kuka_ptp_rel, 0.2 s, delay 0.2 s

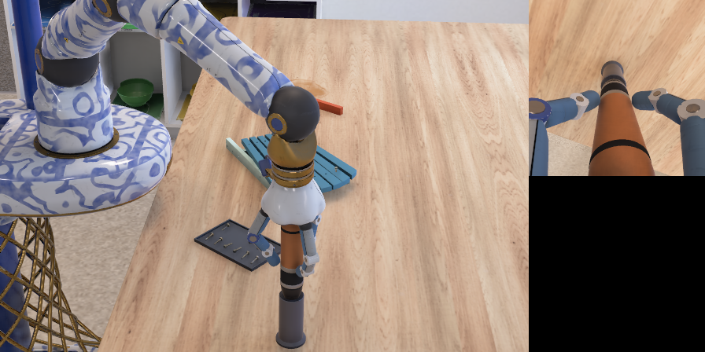R joints 56 49 24 72 -15 64 -32, 491 -363 154, 2 8 -100, 100 0 2, 37, tips 0 -28 144, 22 13 143, -22 13 143. Torso joints 528. Base. Camera 536 -1465 903, -7 87 -48, 100 8 0

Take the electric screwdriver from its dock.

GRIP(60.7)
SET_thumb({thumb_x 0.0, thumb_y -0.7, thumb_z 0.3})
SET_index({index_x 1.1, index_y 0.4, index_z 0.0})
SET_middle({middle_x -0.7, middle_y -0.2, middle_z 0.0})
